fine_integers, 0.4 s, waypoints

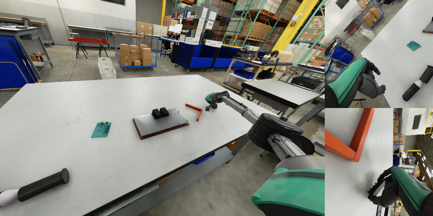R 614 -759 26, 0 -71 -70, 100 1 -1, 30, tips 12 15 125, 16 77 126, 6 44 63, -10 42 56, -22 42 51. L 503 324 287, 0 0 -100, -96 27 0, 21, tips 15 -22 124, 15 -72 126, 6 -44 74, -10 -41 66, -22 -39 59. Base. Head -28 22. Camera 196 -43 439, 69 -44 -58, -46 -88 12
61412,-75876,2581,17450,17676,-7342,3048,1174,1540,12471,1596,7732,12605,647,4444,6270,-981,4203,5622,-2166,4167,5101,50309,32434,28733,-18943,25026,-15,2061,1470,-2200,12413,1505,-7167,12557,644,-4355,7403,-996,-4065,6580,-2162,-3947,5918,0,0,0,-4935,3891

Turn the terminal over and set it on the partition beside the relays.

61432,-75873,2385,17460,17683,-7309,849,1617,3601,12056,1669,5946,12214,641,4474,6308,-1080,4282,5529,-2120,4150,5154,50367,32383,28711,-18945,25028,-2,2043,1549,-2205,12414,1503,-7147,12553,642,-4357,7414,-999,-4042,6516,-2155,-3945,5921,-5,13,-2,-4932,3892
